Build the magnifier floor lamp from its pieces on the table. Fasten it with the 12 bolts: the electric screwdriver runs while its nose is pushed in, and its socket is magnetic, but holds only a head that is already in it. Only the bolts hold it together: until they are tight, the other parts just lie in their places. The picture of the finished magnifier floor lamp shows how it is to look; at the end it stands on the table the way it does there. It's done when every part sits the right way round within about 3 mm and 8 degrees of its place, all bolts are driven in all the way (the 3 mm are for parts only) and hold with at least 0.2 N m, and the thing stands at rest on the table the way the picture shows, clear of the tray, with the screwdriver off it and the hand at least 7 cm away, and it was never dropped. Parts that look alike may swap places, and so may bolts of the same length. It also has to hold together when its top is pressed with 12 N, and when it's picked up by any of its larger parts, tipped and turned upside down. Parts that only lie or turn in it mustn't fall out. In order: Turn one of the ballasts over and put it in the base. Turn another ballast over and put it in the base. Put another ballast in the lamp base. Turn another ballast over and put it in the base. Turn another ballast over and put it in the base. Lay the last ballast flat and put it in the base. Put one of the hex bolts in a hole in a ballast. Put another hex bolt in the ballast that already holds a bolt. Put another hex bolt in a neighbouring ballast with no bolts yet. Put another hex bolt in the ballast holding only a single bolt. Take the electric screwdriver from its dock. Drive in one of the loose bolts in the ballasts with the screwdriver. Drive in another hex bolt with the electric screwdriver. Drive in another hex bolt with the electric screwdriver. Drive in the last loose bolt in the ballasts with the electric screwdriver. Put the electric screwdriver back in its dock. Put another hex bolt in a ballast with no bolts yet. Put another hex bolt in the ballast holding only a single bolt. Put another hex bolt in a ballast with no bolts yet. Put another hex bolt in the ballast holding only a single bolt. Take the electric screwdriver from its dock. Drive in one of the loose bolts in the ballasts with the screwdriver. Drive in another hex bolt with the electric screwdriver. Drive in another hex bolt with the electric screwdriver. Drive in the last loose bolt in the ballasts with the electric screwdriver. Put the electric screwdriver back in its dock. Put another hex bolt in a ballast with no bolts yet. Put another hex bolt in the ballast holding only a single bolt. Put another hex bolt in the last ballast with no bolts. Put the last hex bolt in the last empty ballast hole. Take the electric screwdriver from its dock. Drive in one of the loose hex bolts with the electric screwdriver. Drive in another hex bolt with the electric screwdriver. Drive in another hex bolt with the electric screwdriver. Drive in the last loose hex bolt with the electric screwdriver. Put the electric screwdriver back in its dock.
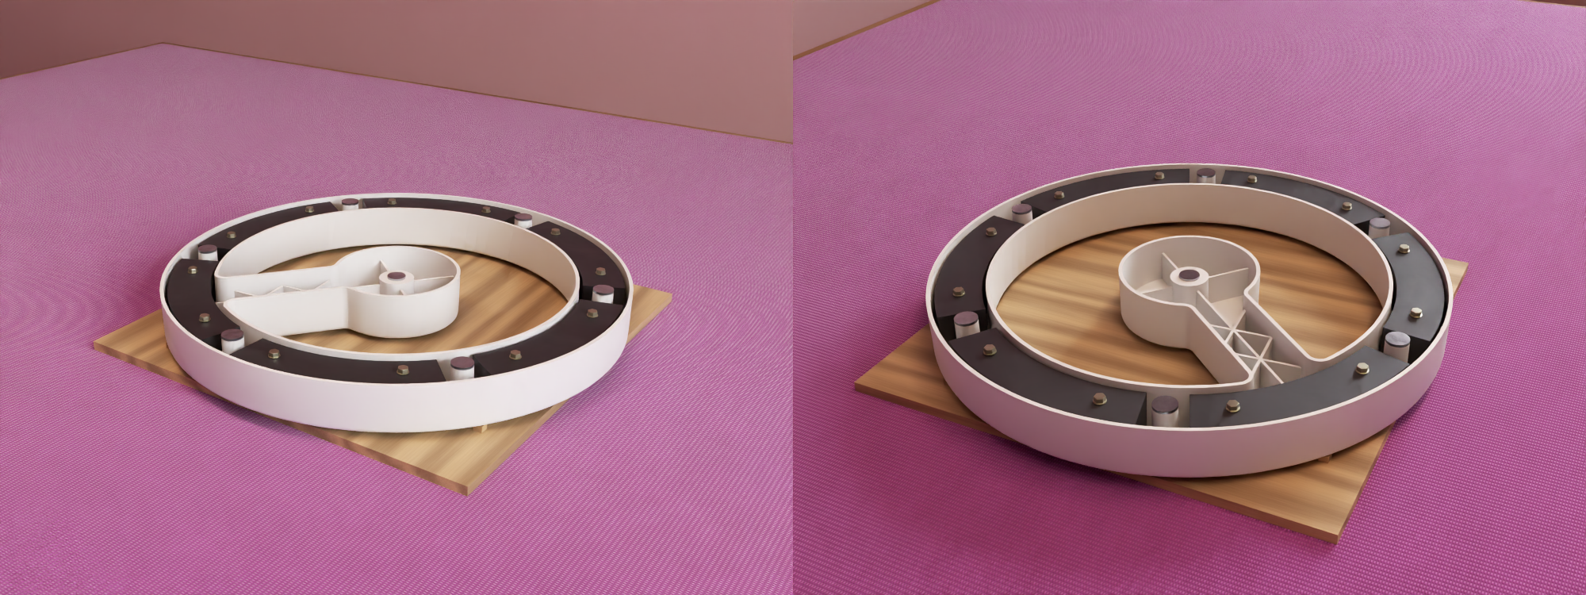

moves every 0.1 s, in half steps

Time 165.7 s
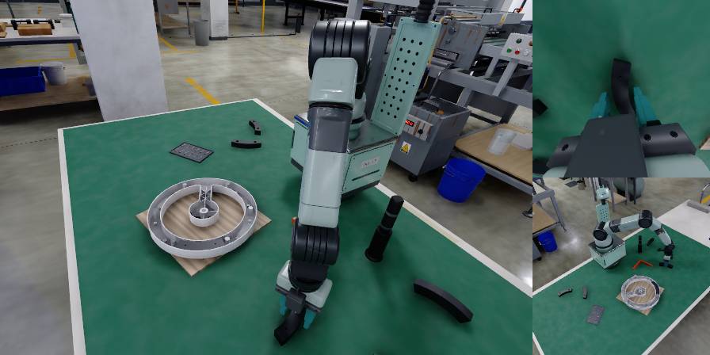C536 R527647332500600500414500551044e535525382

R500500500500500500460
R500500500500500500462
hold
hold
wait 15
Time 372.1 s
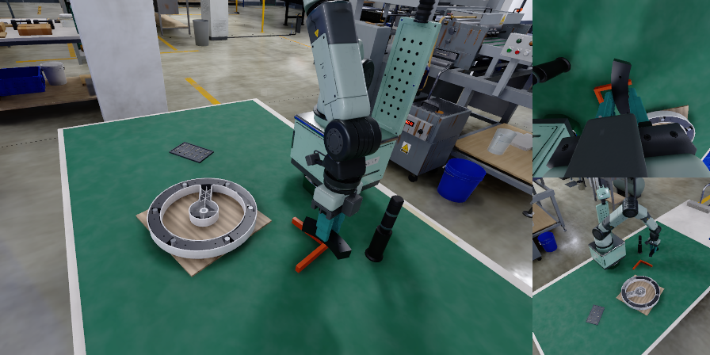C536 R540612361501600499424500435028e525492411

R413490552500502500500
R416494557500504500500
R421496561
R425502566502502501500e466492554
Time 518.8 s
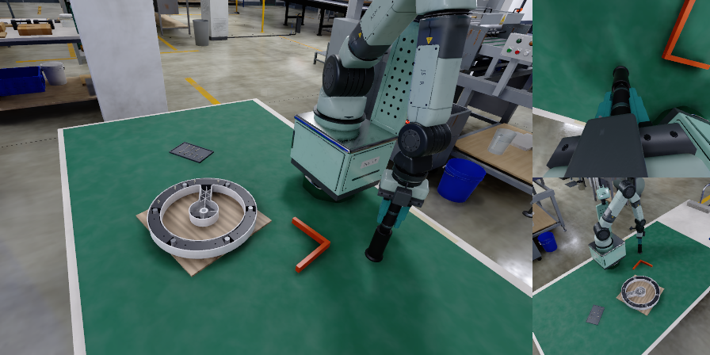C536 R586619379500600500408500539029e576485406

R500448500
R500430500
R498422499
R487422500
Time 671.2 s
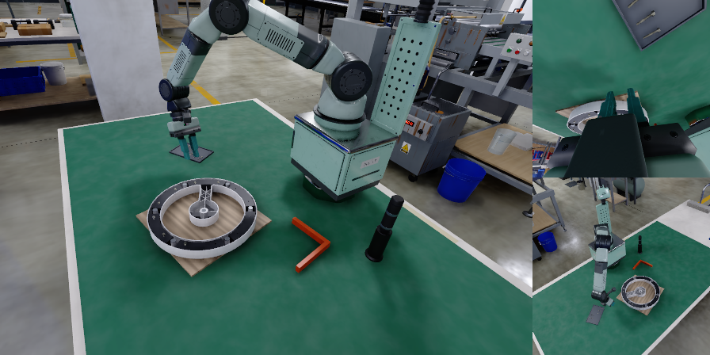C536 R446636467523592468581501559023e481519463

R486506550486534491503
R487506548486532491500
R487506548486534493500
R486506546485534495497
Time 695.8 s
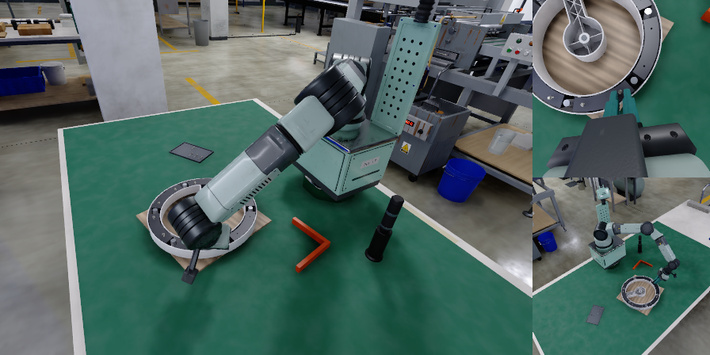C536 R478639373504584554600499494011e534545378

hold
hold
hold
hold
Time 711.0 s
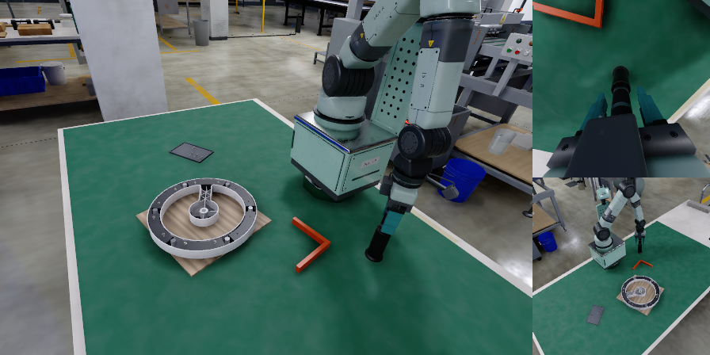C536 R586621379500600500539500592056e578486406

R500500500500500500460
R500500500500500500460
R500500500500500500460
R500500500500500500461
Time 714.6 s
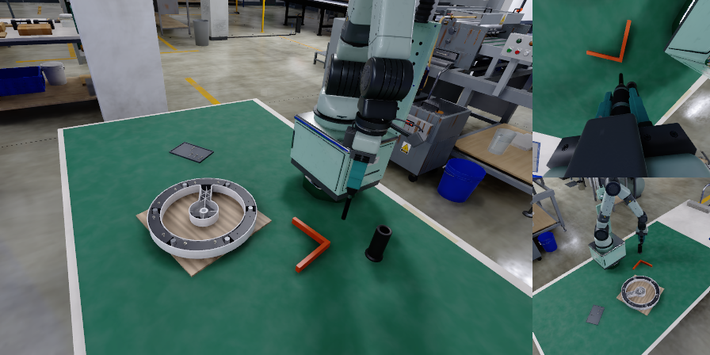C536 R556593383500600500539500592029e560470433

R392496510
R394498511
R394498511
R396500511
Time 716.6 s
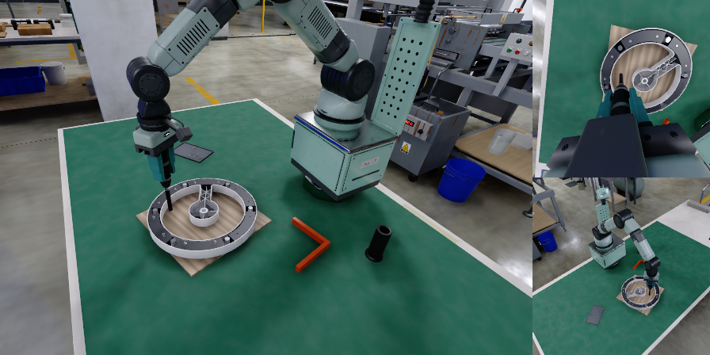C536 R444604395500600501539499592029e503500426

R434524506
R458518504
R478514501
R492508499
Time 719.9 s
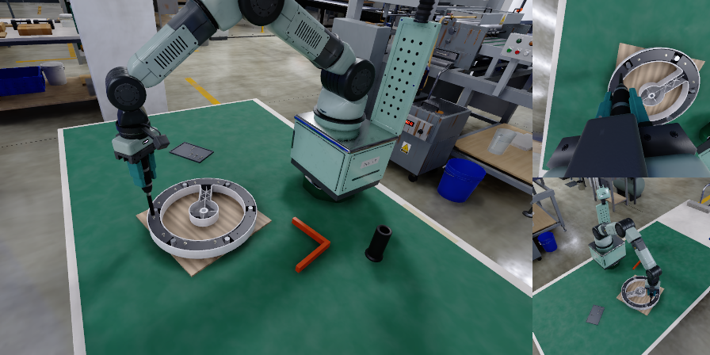C536 R433610396499600501539500592029e496509425

R502508501
R501508498
R501506498
R500506500
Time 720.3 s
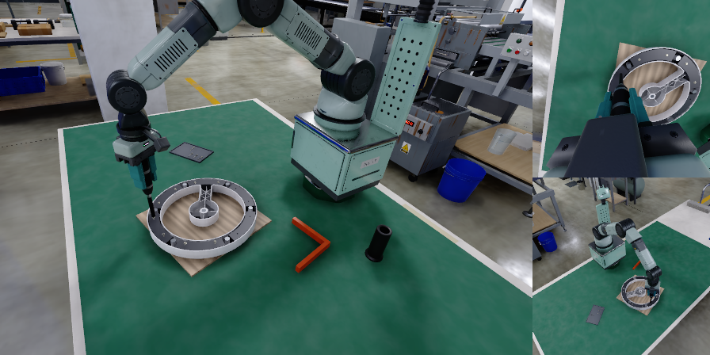C536 R434611395500600501539500592029e496509425

R500508500
hold
hold
R500508500
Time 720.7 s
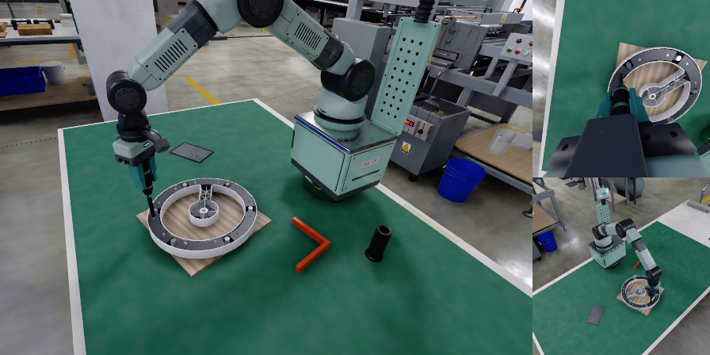C536 R434611395500600501539500592029e496509425

hold
hold
hold
R499508502
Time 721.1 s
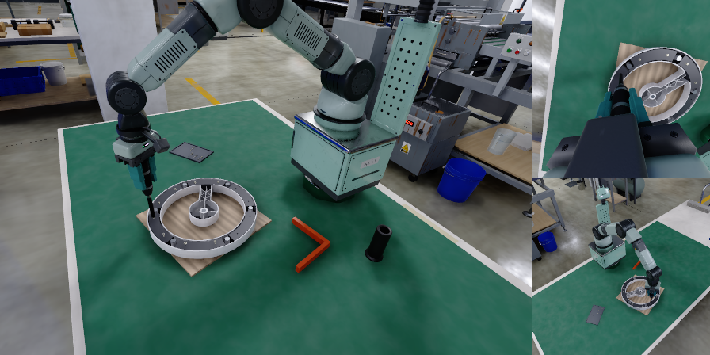C536 R433612395500600501539500592029e496510425

hold
hold
hold
hold
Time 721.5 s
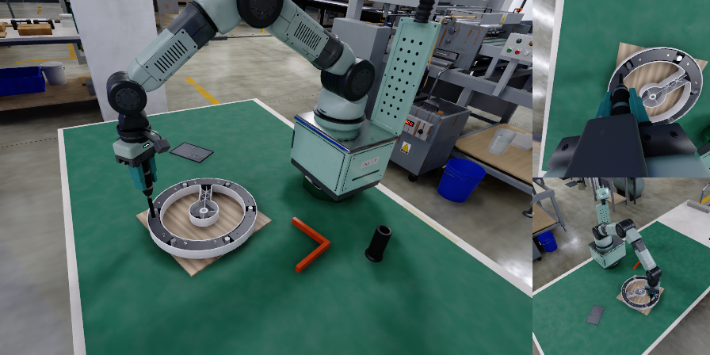C536 R434612395500600500539500592029e496510425

R499508502
hold
R499506502500500500500
R500506500
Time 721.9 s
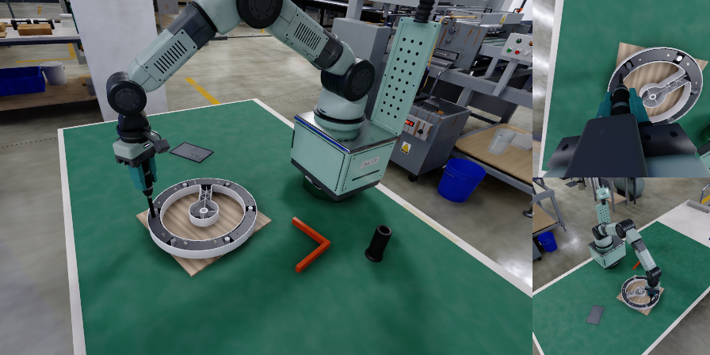C536 R433612396500600500539500592029e496510425

hold
hold
hold
hold
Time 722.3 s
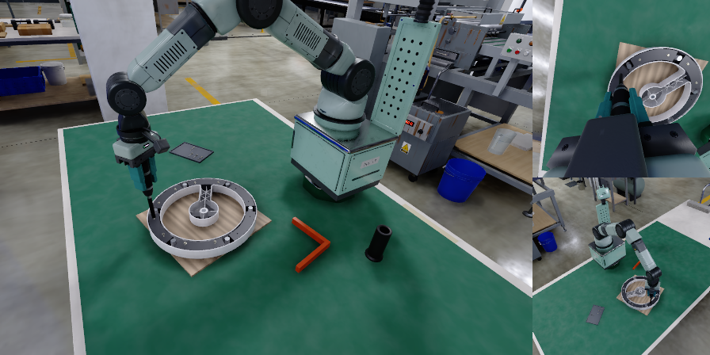C536 R433612395500600500539500592029e496510425

hold
hold
hold
hold
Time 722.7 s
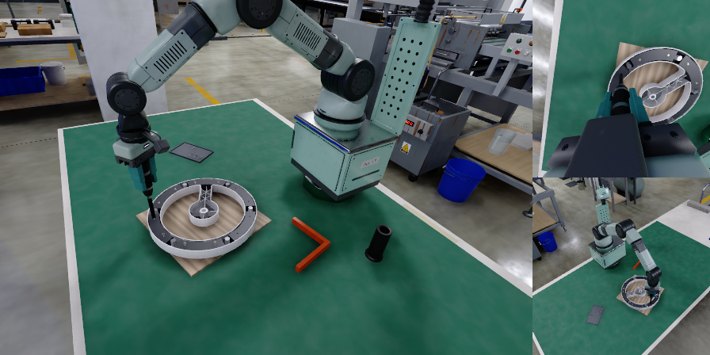C536 R433612395500600500539500592029e496510425

hold
hold
hold
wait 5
R500506500
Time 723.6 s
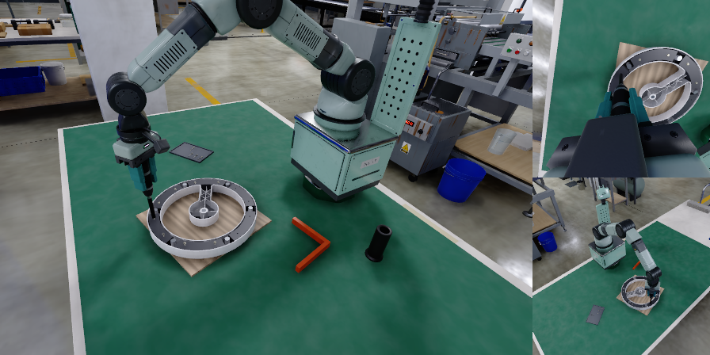C536 R433612395500600500539500592029e496510425

R500508500
hold
R500508500
hold
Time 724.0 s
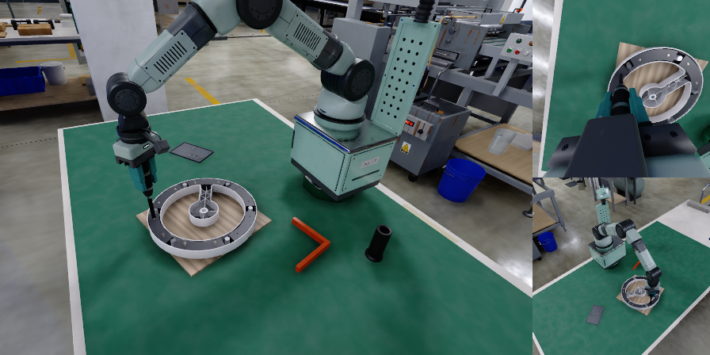C536 R433613395500600500539500592029e496510425

hold
hold
hold
R500508500
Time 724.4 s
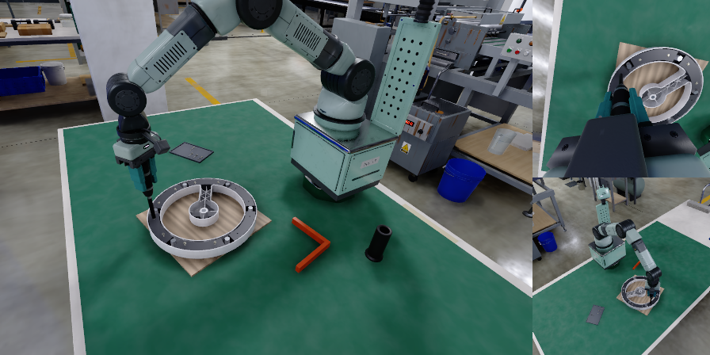C536 R433613395500600500539500592029e495510425

hold
hold
hold
hold
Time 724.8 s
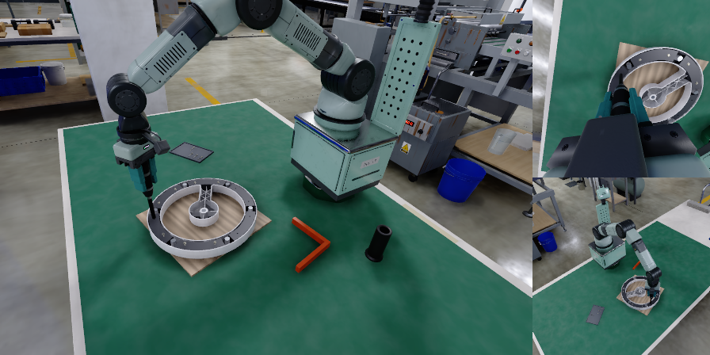C536 R433613395500600500539500592029e495510425

R500508500
hold
hold
hold
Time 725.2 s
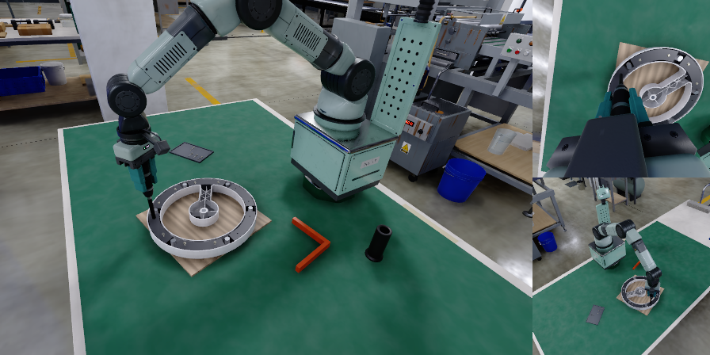C536 R434613395500600500539500592029e495510425

hold
R500508500
hold
hold
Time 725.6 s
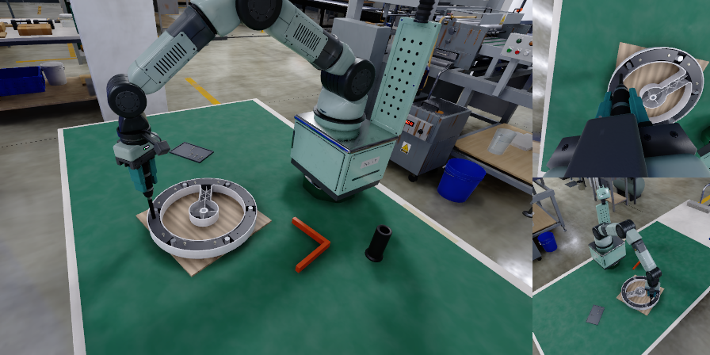C536 R434613395500600500539500592029e495510425

hold
R502508501
hold
hold
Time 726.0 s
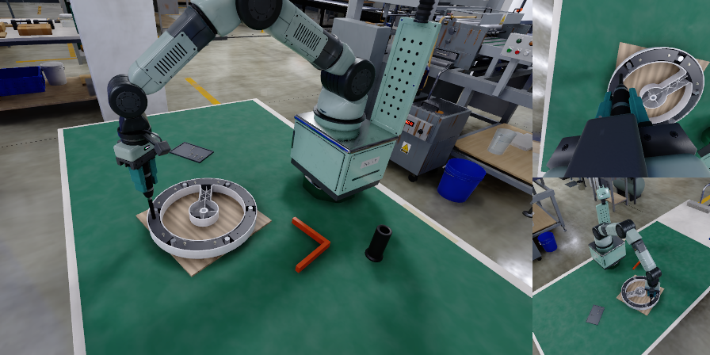C536 R434613395500600500539500592029e495510425

hold
hold
R499508502
hold
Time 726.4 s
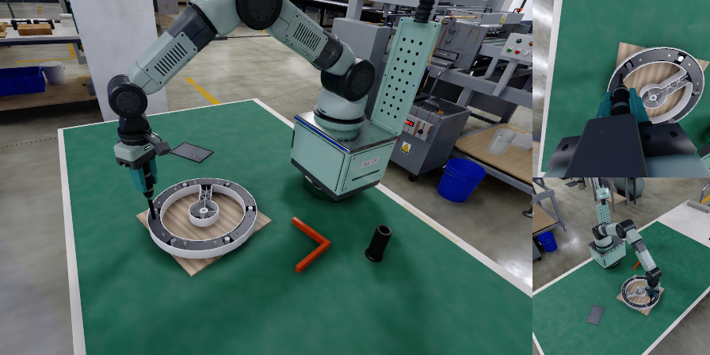C536 R434613395500600500539500592029e495510425

hold
hold
hold
R500508500
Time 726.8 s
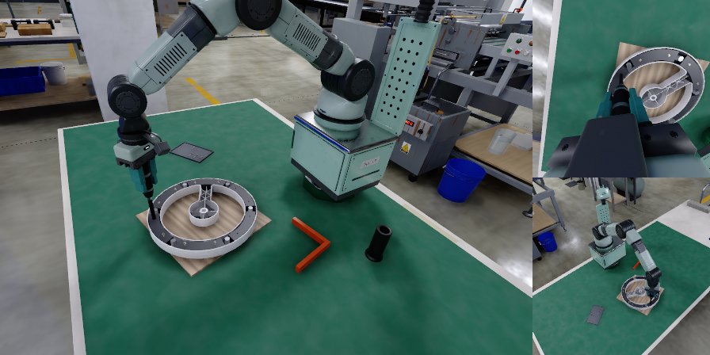C536 R434614396500600500539500592029e495511425

hold
hold
hold
hold
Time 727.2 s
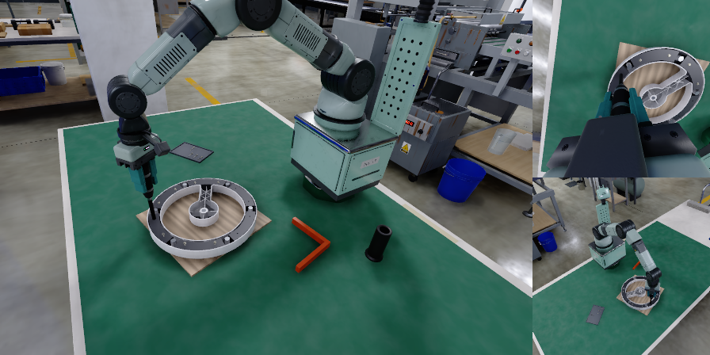C536 R434614395500600500539500592029e495511425

R500508500500502500500
hold
hold
hold
R502508501
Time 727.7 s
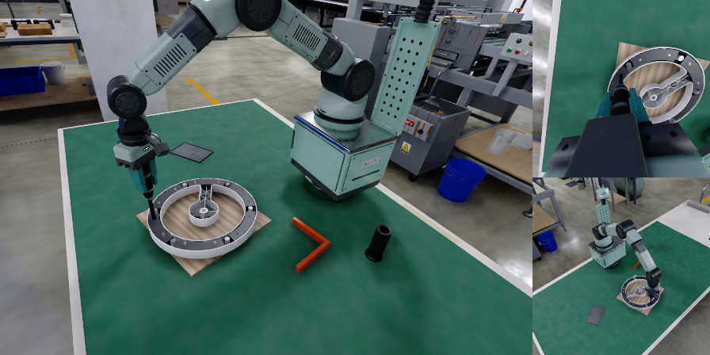C536 R433614395500600500539500592029e495511425

hold
hold
hold
hold
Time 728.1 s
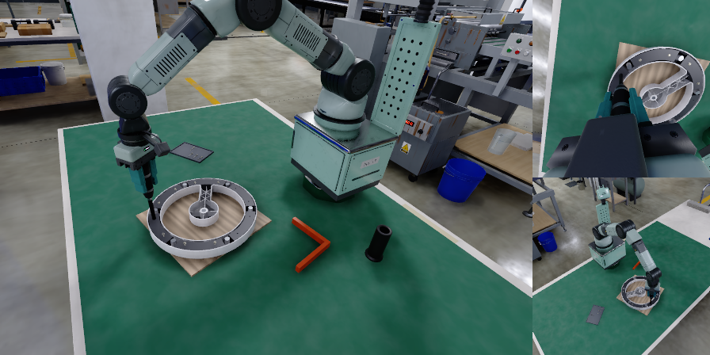C536 R434614395500600500539500592029e495511425

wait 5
R500506500
R500502500
R500494500
R502484501
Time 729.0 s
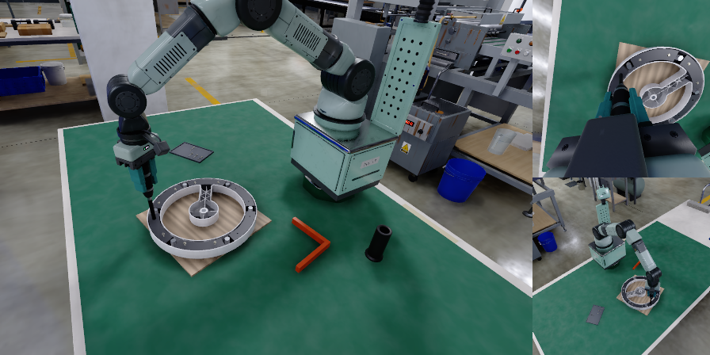C536 R434613395500600500539500592029e495510425

R510478491
R520472473
R533482455
R543490439
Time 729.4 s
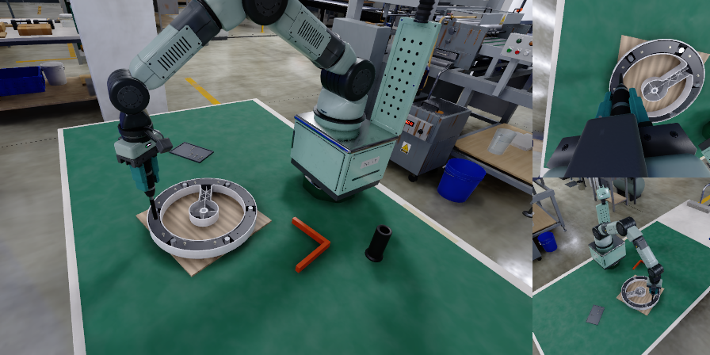C536 R438609390500600500539500592029e499507423

R541496440
R531498456
R517498476
hold
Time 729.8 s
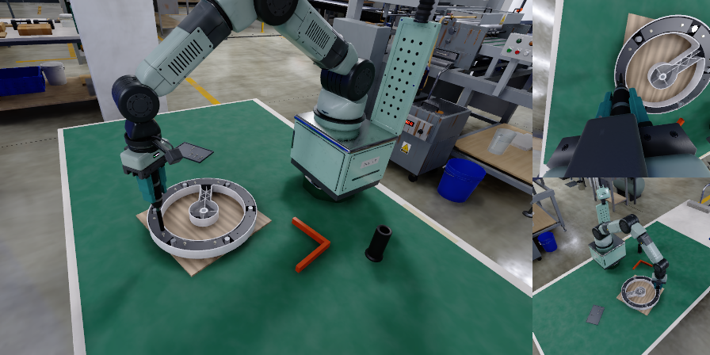C536 R444609381500600500539500592029e503507418

hold
hold
R500500500
hold
hold
R500498500
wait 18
R500500500
R500504500
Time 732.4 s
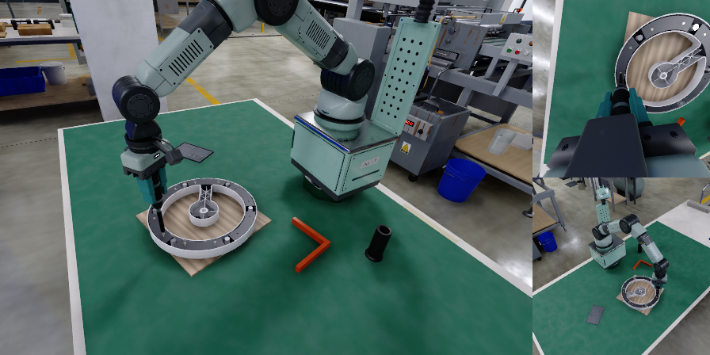C536 R444609380500600500539500592029e503507417

R500508500
R500510500
R500510500
R500508500
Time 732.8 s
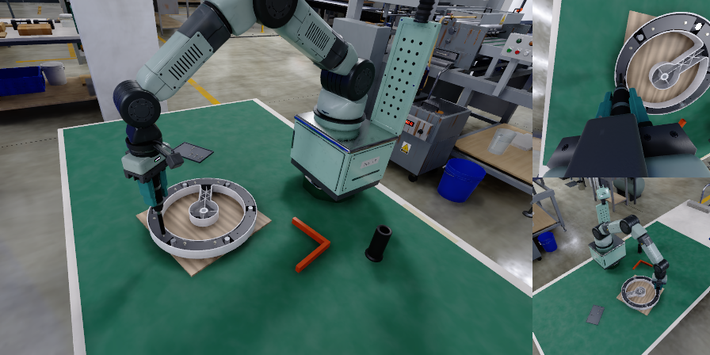C536 R444611380500600500539500592029e502508417

R502506501
R502508501
R502508501
hold
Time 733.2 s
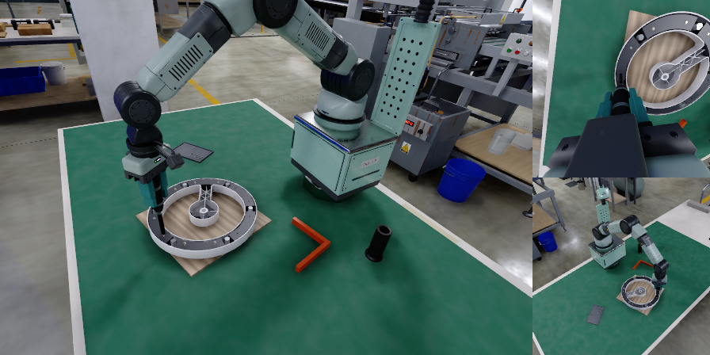C536 R445611380500600500539500592029e502508417

R500508500
R502508501
R502506501
hold
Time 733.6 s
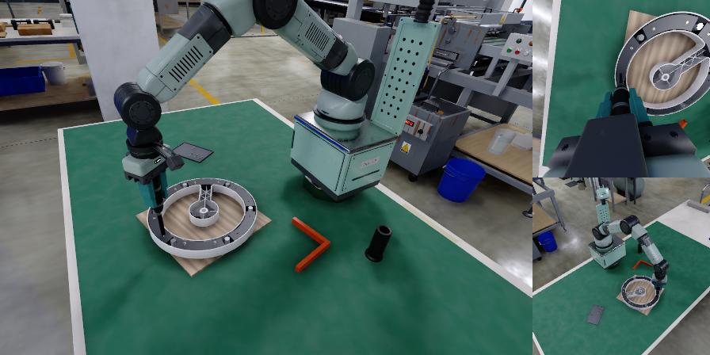C536 R444612380500600500539500592029e502508417

hold
R502508501
hold
hold
R502508501
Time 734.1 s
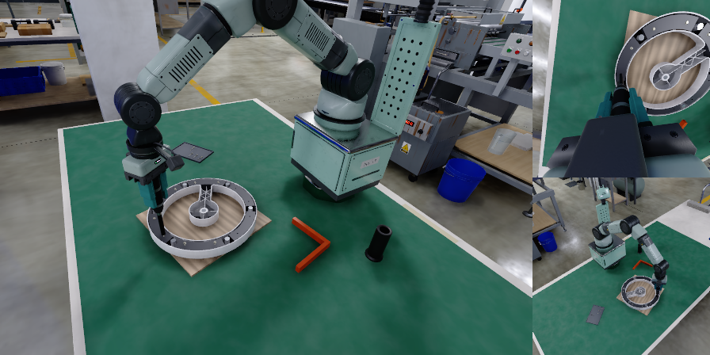C536 R444612380500600500539500592029e502509417

hold
hold
hold
R502508501
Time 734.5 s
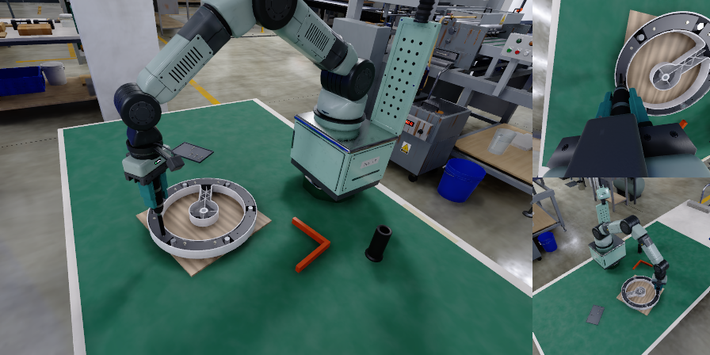C536 R444612380500600500539500592029e502509417

hold
hold
R502508501
hold
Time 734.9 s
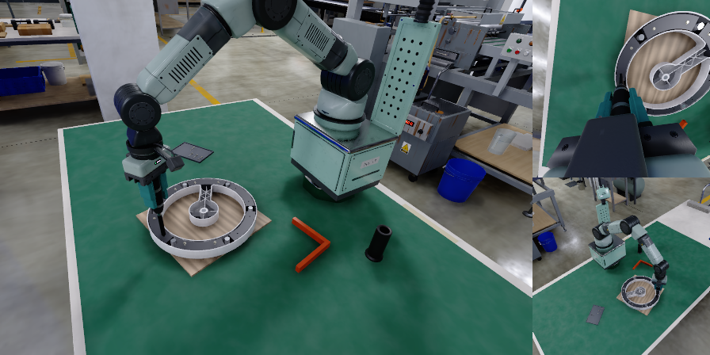C536 R444612380500600500539500592029e502509417

hold
hold
hold
hold
